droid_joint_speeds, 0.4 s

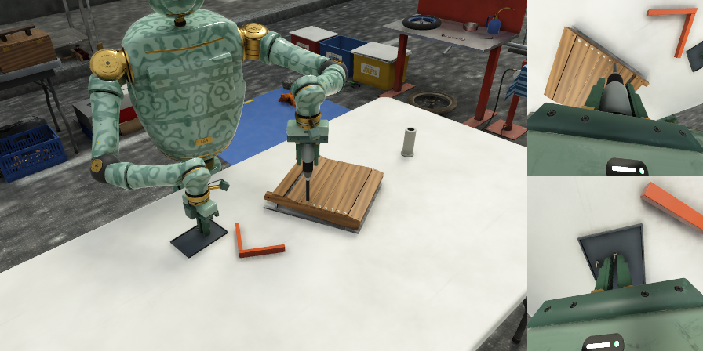R joints 49 21 -58 92 86 -121 165, 464 -110 15, 0 0 -100, 93 36 0, 10. L joints 83 36 -67 90 124 -130 67, 539 203 212, 0 0 -100, -50 -87 0, 36. Torso joints 303. Base. Camera 1468 -292 893, -77 30 -57, 40 92 -6

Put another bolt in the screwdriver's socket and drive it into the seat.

[-0.01, 0.00, 0.00, -0.01, -0.01, 0.01, -0.01, 0.91, -0.06, -0.02, 0.08, -0.01, -0.01, -0.07, 0.02, 0.76, 0.003, 0.000, 0.000, 0.000]
